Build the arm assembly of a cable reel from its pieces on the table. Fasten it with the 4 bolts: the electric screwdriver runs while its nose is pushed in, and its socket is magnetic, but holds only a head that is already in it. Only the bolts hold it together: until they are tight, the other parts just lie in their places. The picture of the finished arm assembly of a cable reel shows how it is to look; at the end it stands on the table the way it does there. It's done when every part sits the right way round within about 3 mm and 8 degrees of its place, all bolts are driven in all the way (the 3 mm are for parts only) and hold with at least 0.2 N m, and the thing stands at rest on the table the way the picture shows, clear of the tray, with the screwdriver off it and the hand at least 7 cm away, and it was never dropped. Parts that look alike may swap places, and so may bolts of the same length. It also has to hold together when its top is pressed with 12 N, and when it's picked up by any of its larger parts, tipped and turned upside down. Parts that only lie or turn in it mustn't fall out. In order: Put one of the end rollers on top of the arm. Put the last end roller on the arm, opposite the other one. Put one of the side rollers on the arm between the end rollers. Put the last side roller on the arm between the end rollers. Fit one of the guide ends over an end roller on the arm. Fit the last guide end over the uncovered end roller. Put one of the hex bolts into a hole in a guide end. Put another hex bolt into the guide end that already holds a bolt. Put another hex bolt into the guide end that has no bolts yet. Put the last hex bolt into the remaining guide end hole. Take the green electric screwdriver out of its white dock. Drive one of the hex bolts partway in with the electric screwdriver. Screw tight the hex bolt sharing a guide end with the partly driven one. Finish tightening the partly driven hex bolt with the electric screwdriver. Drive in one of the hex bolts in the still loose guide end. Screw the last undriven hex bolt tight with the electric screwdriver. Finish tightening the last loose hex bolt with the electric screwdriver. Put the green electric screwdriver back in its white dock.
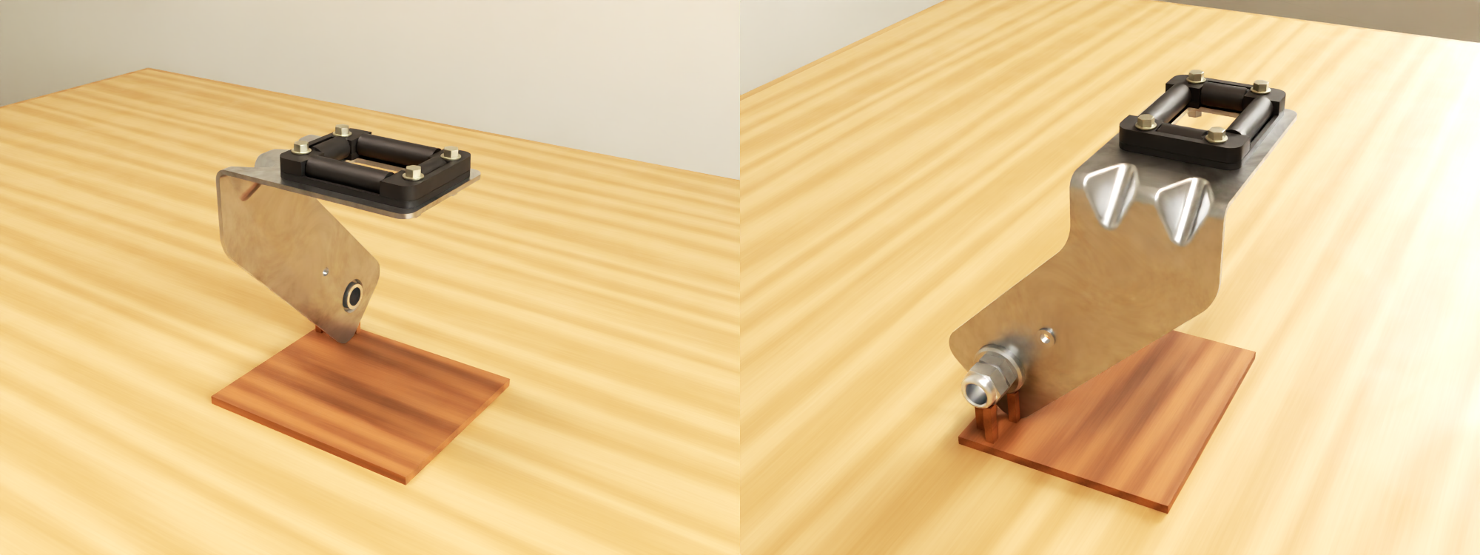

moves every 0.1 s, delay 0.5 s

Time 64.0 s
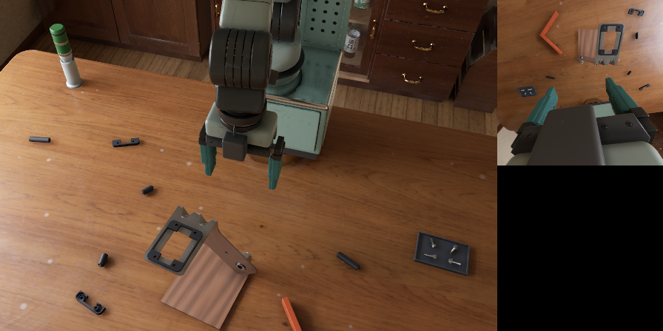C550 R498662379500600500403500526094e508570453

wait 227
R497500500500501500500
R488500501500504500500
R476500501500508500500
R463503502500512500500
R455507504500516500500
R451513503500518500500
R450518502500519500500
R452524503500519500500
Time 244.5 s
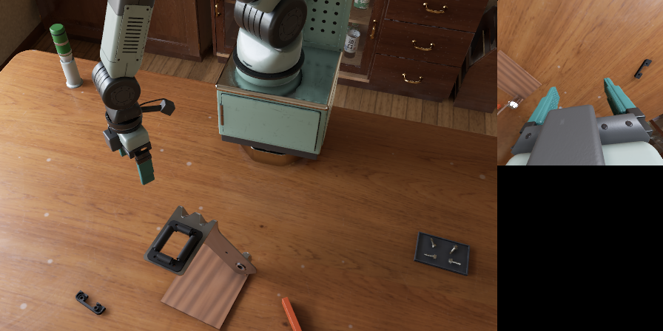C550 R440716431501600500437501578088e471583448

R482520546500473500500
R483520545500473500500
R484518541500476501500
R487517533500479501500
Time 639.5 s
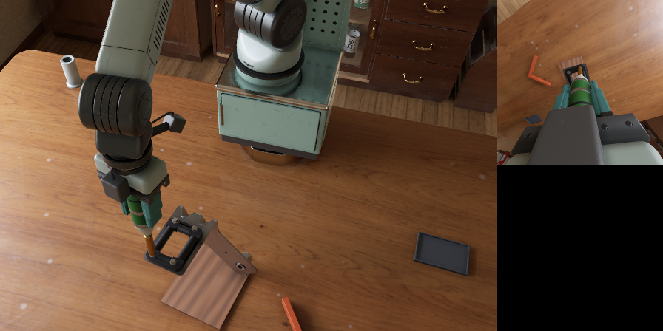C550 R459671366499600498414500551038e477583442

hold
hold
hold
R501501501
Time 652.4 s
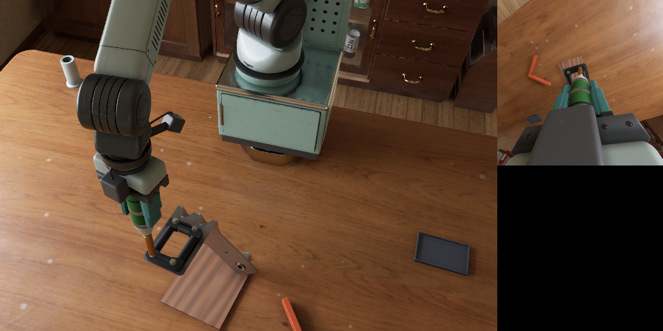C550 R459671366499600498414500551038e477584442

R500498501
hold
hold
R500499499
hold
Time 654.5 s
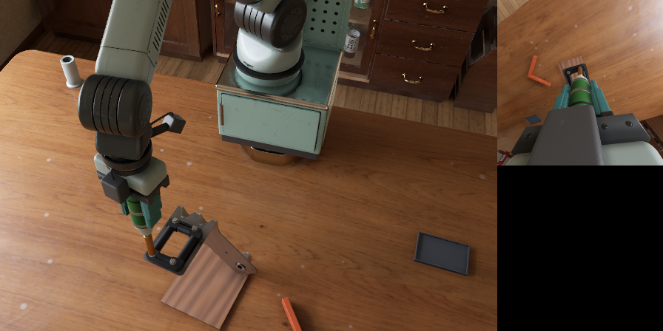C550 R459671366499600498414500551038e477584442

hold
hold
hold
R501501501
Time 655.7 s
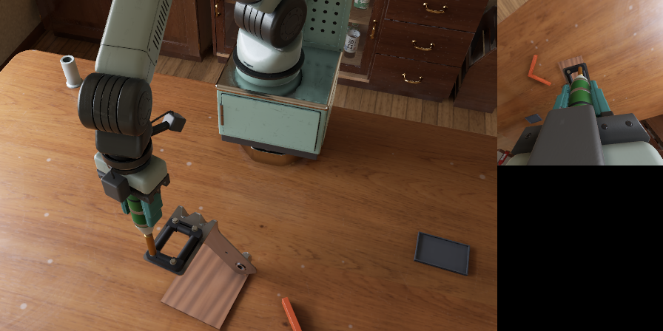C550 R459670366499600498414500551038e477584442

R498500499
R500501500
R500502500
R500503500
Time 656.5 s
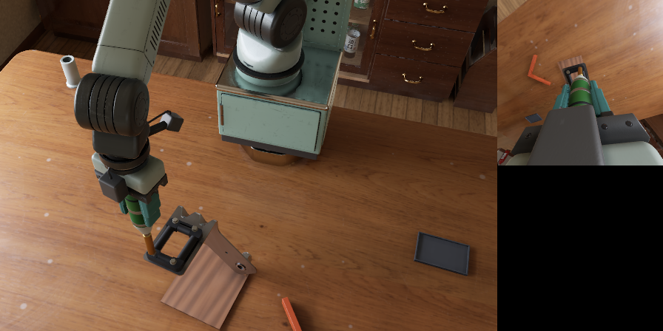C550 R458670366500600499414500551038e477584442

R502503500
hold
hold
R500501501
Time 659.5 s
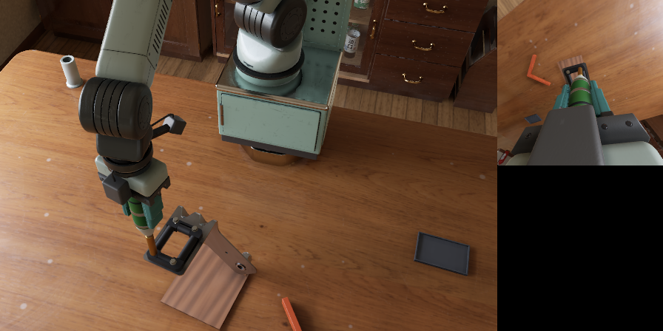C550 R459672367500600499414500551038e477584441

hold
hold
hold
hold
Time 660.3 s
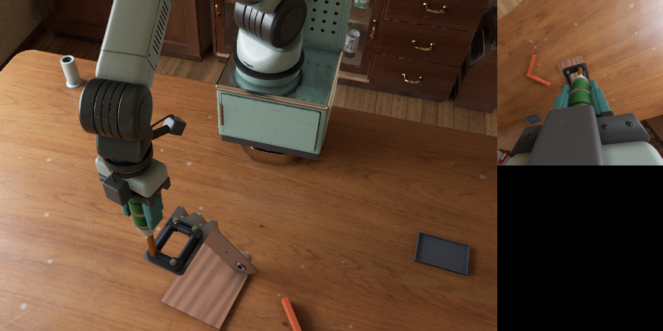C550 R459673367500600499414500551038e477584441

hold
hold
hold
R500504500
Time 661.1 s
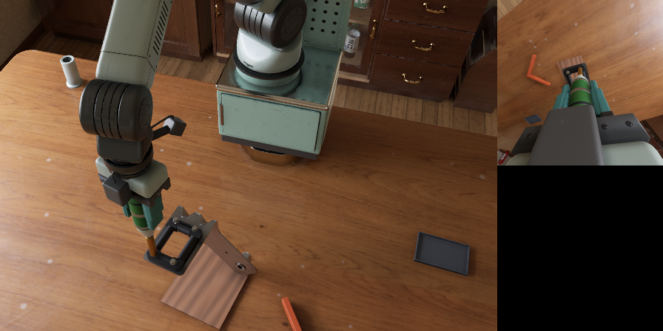C550 R459673367500600499414500551038e477584441

hold
hold
hold
hold
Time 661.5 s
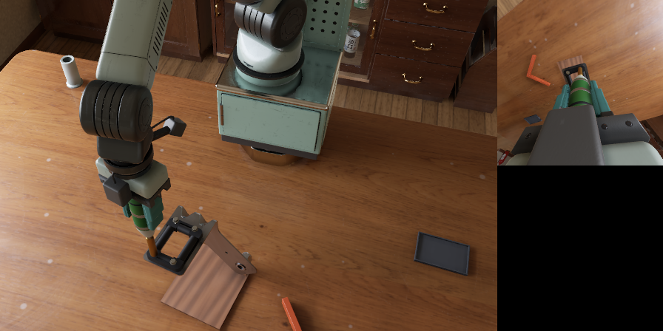C550 R459673367500600499414500551038e477584441

hold
hold
hold
hold
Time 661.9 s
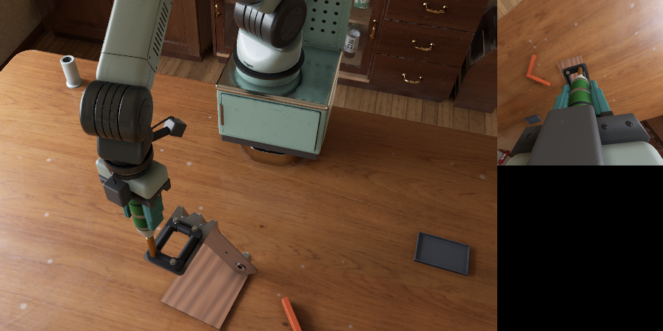C550 R459673367500600499414500551038e476584441

R500503500
hold
hold
hold
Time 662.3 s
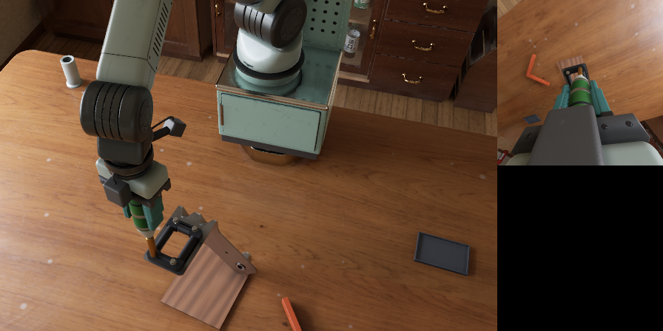C550 R459674367500600499414500551038e476584441

hold
hold
hold
hold
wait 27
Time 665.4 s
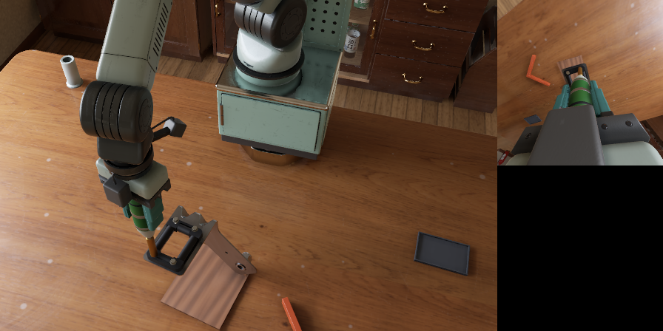C550 R459674367500600499414500551038e476584441

R500501500
R500499500
R500497500
R500496500
R499493500
R500490500
R505490498
R512492495
R516496493
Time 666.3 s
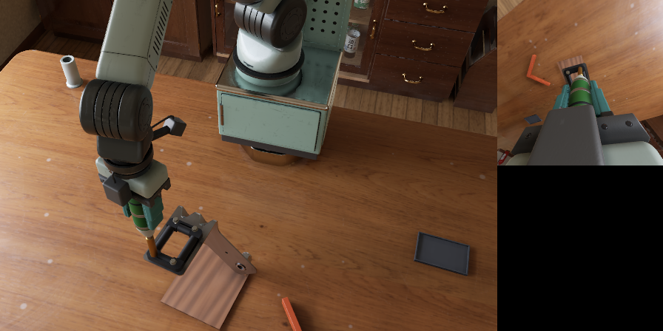C550 R459673367500600499414500551038e477584441

R518499491
R514500493
R509500496
R505501498
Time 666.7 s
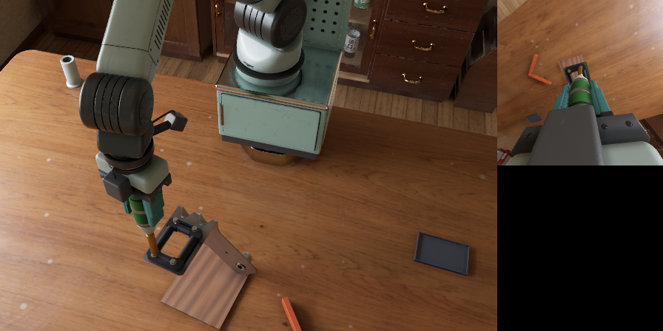C550 R461670366500600499414500551038e478583442

R504502498
R502502499
R500502499
R500502500
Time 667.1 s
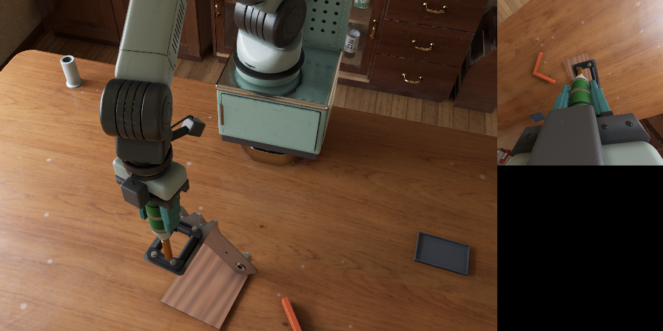C550 R467670363499600499414500551038e480584440

R500501500
R500502500
R500503500
hold
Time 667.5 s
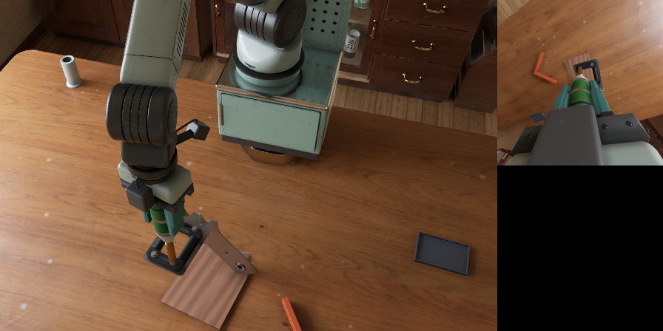C550 R468671362500600499414500551038e480584439

R500501500
hold
R500502500
hold
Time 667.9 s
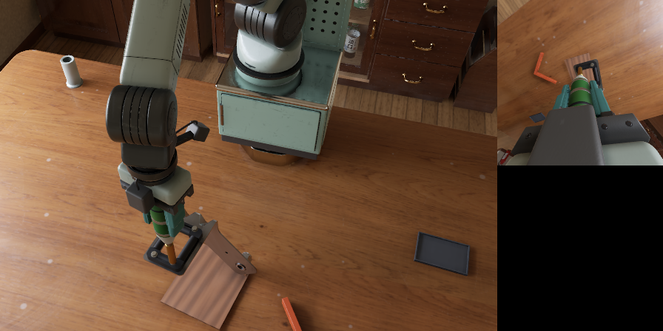C550 R468672362500600499414500551038e480584438

hold
R500502500
R500503500
hold
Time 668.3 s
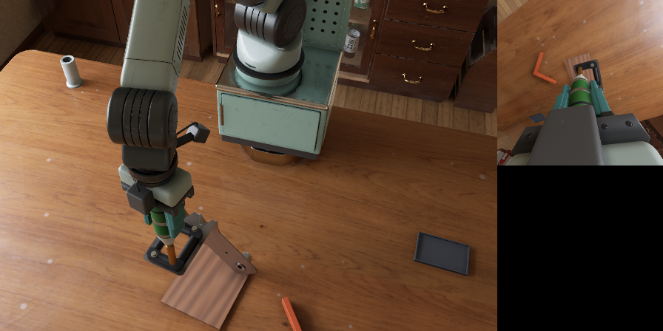C550 R468672362500600499414500551038e480584438

R500503500
hold
R500503500
hold
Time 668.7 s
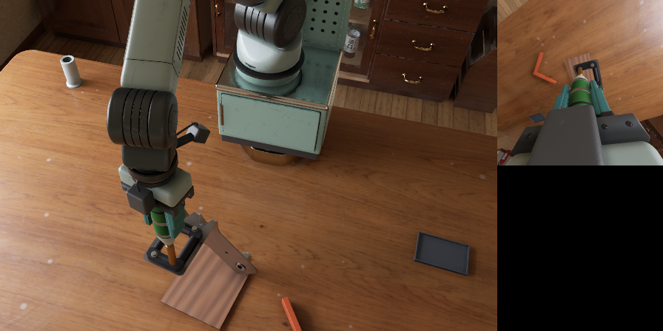C550 R468672362500600499414500551038e480584438

R500503500
Re496501501
R500503500
hold
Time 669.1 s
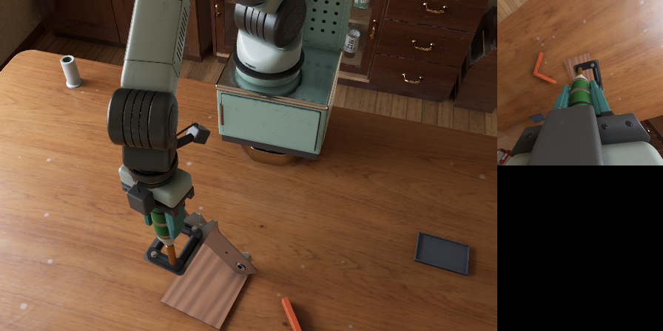C550 R468672362500600499414500551038e480584438

R500503500
hold
R500503500
hold
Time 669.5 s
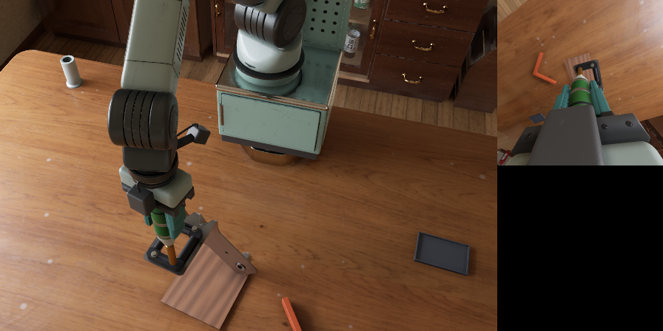C550 R468673362499600499414500551038e479585438

R500503500
hold
R500503500
hold
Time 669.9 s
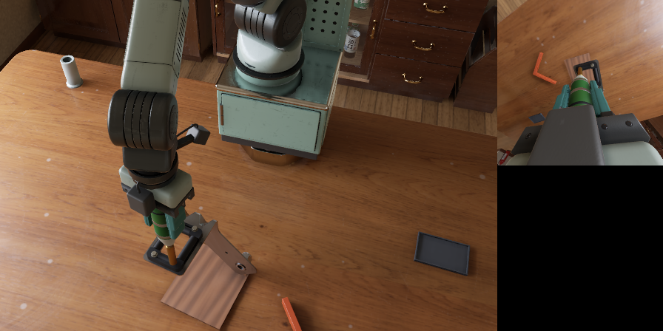C550 R468673362499600499414500551038e479585438

R500503500
hold
R500503500
hold
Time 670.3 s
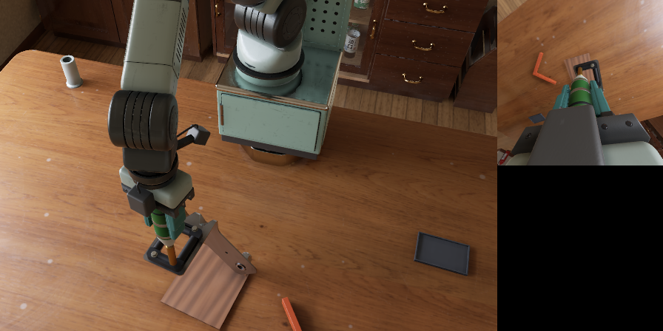C550 R468673362499600499414500551038e479585438

R500503500
hold
R500503500
hold
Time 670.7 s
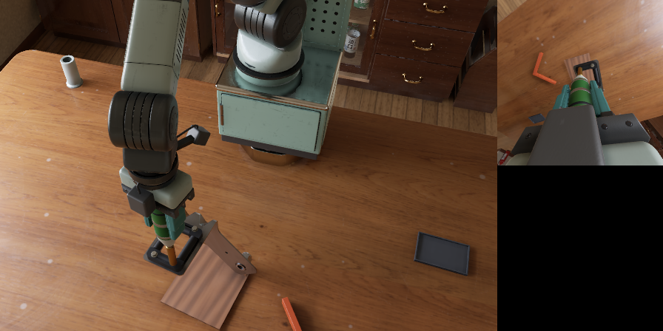C550 R468673362499600499414500551038e479585438

hold
R500503500
hold
hold
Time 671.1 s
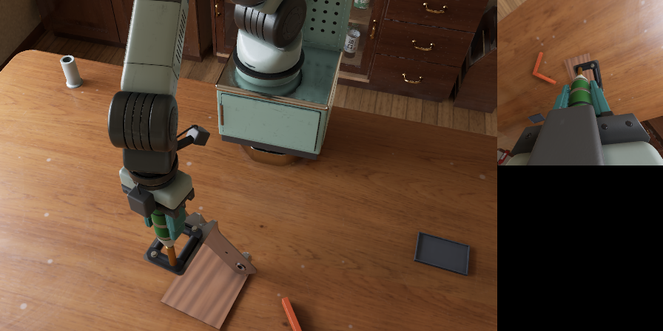C550 R468673362500600499414500550038e479585438

hold
hold
hold
hold
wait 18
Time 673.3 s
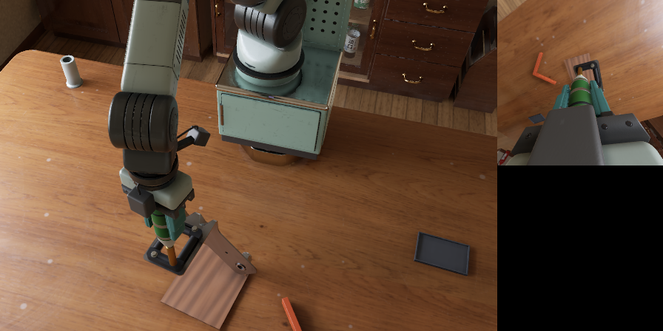C550 R468674362499600499414500551038e479585438

hold
hold
hold
hold
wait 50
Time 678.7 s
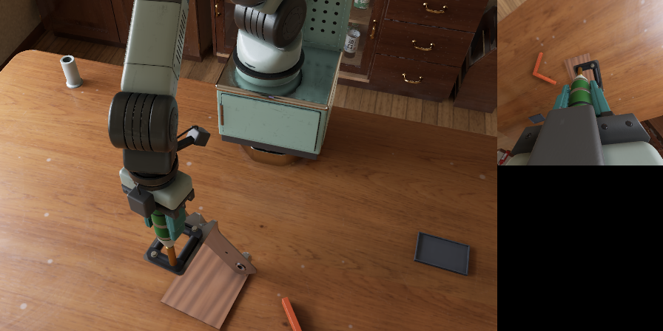C550 R468674362499600499414500551038e479585438

hold
hold
hold
hold
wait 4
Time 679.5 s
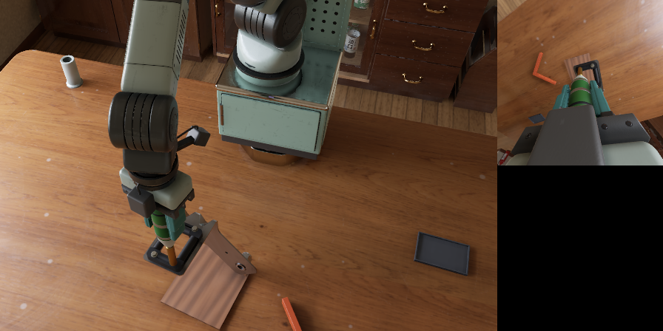C550 R468674362499600499414500551038e479585438

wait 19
R500500500
R500498500
R500496500
R500494500
R500490500
R500488502
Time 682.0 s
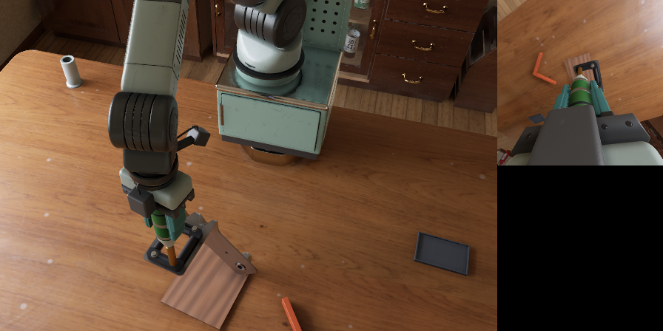C550 R468673362499600499414500551038e479585438

R499490508
R499492515
R499495520
R500498523
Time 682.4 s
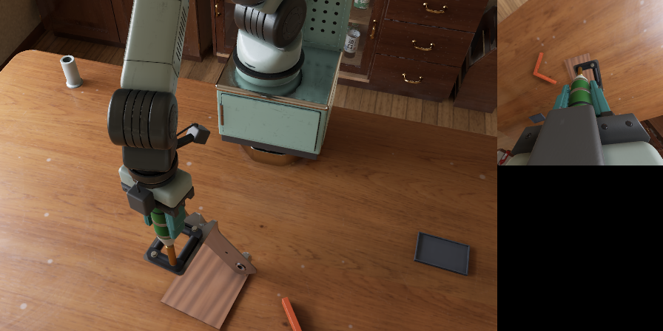C550 R468672362499600499414500551038e479585439

R499499524
R499499524
R499499523
R500499521
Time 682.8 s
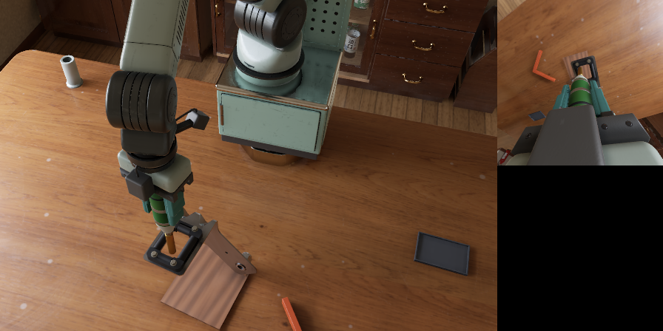C550 R468668367499600498414500551038e481582442

R499500516
R500500511
R500501506
R500502503
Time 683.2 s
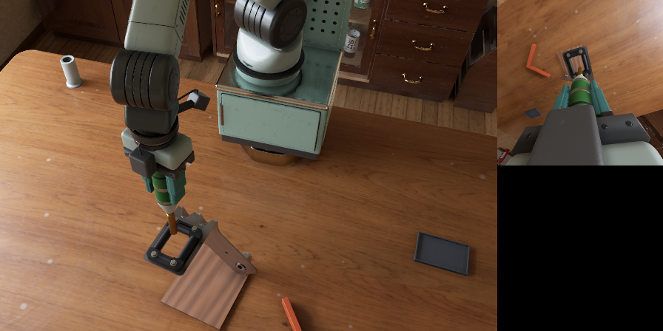C550 R467668378500600498414500551038e484576452

R499503501
R499502500
R500501500
R500501500
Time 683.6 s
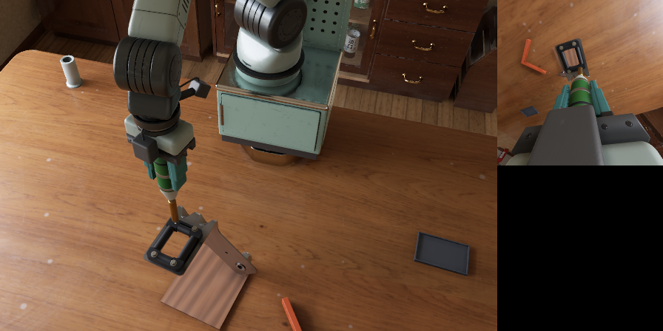C550 R467669383500600499414500551038e485574455

R500502500
R500503500
R500504500
R500504501
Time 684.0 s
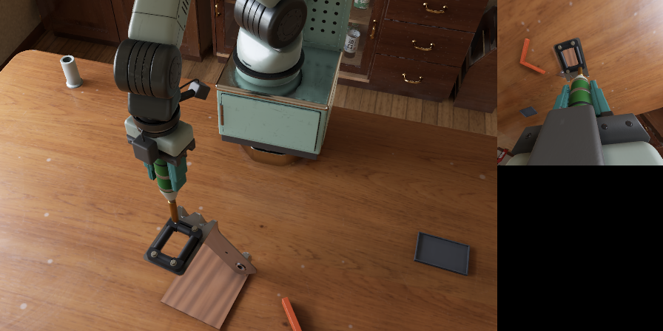C550 R467670384500600499414500551038e485574455

hold
hold
hold
hold
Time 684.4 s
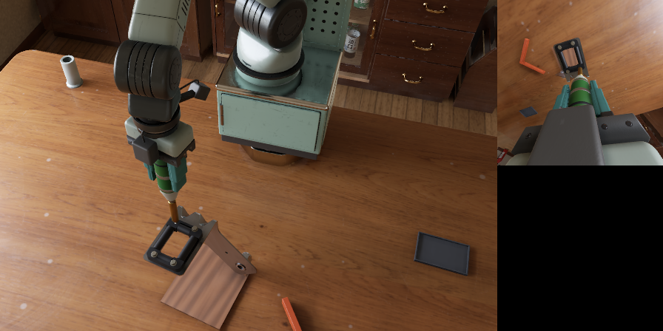C550 R467671384500600499414500551038e485574455

R501502500
hold
hold
R500499500
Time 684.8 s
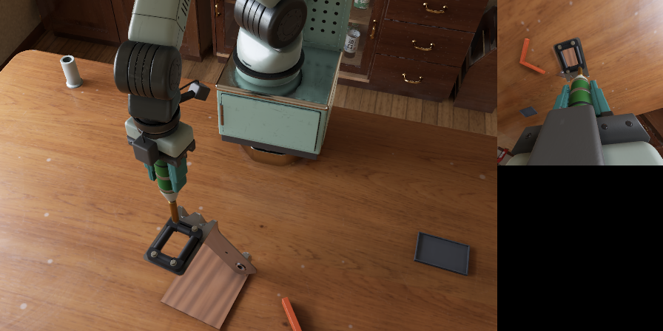C550 R467671384500600499414501551038e485574455

hold
hold
hold
hold
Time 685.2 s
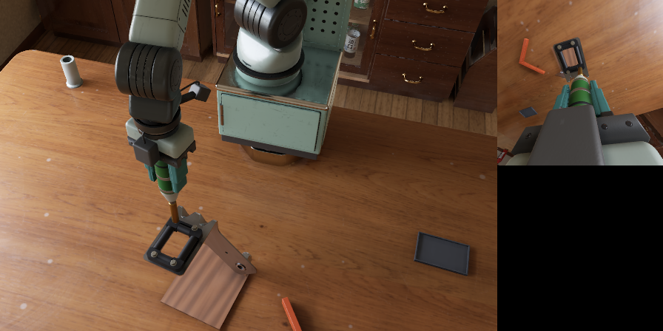C550 R467671384499600499414500551038e485574454

hold
hold
hold
hold
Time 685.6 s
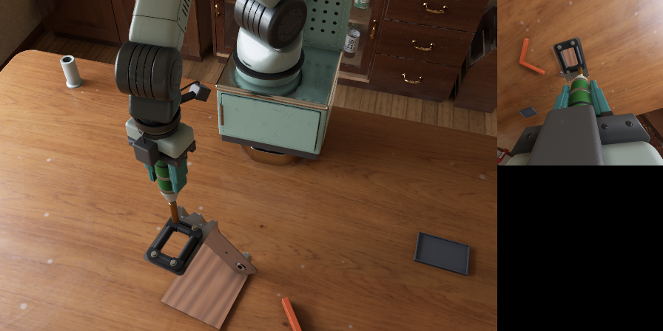C550 R467671384500600499414500551038e485574455

hold
R500500499
R501501500
R500502500
R500503500
R500503500
R500504500
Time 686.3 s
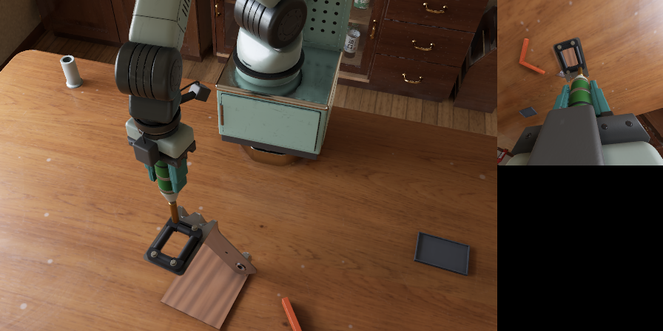C550 R467671384500600499414500551038e485574454

hold
hold
R500503500
hold
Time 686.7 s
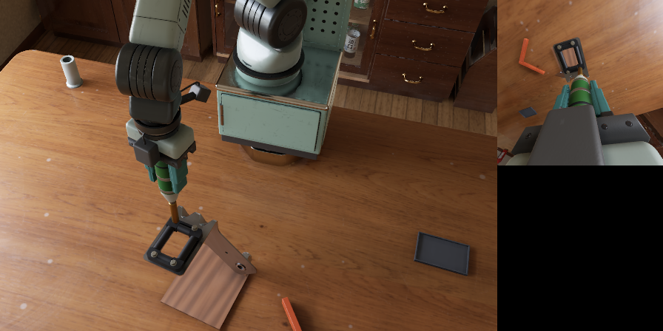C550 R467672384499600499414500551038e485574454

hold
R500503500
hold
R500504500
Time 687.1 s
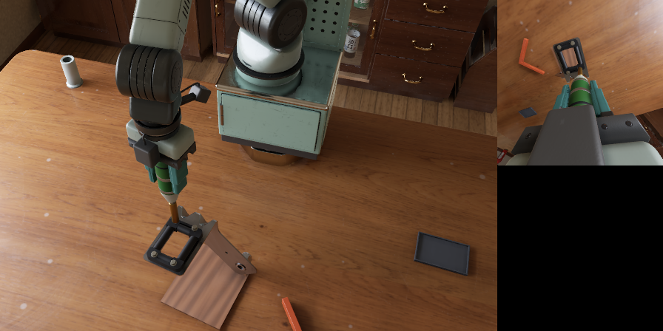C550 R467672384499600499414500551038e485575454

hold
hold
hold
hold
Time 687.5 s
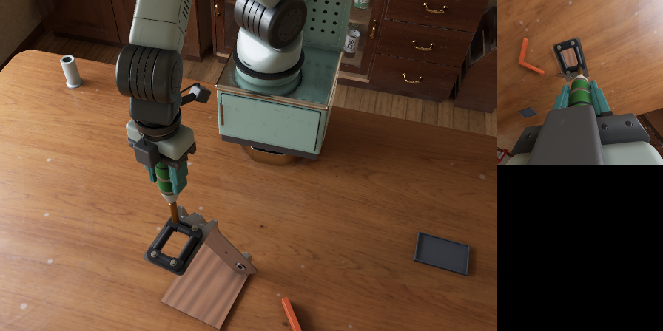C550 R467672384499600499414500551038e485575454

hold
hold
hold
R500502500
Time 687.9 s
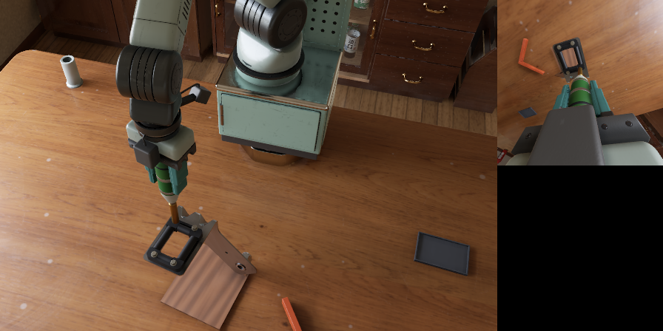C550 R467672384499600499414500551038e485575454

hold
hold
hold
hold
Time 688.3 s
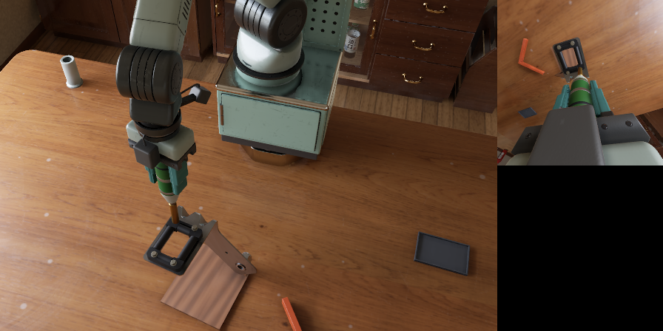C550 R467673384499600499414500551038e485575454

hold
hold
hold
hold
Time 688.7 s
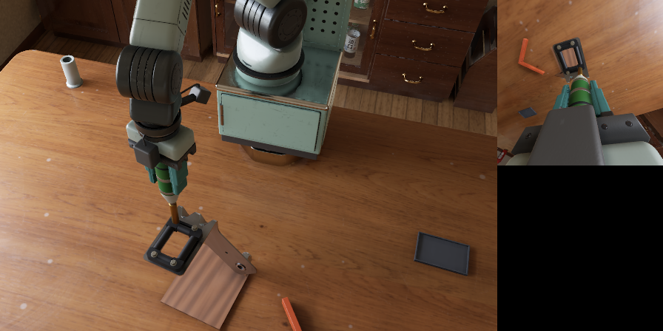C550 R467673384499600499414500551038e485575454

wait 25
R500501500
R500499501
R500497501
R500494501
R502491500
R505489498
R511491495
R517495492
